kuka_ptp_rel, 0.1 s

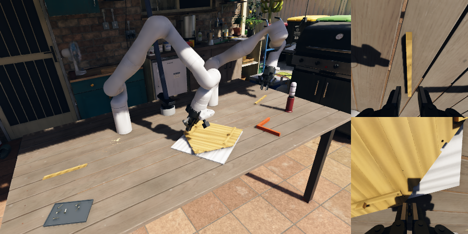R joints 38 47 5 85 -10 73 -18, 379 -56 85, -39 -14 -91, 21 -98 6, 6. L joints -40 62 71 96 -54 94 17, 212 691 90, 13 -40 -91, 95 31 0, 26. Camera 1196 -535 641, -80 39 -46, 47 88 -7

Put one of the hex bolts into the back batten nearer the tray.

R: PTP_REL {A1 0.00, A2 0.66, A3 -0.51, A4 -0.47, A5 -0.22, A6 0.05, A7 0.58}
R: GRIP(3.6)
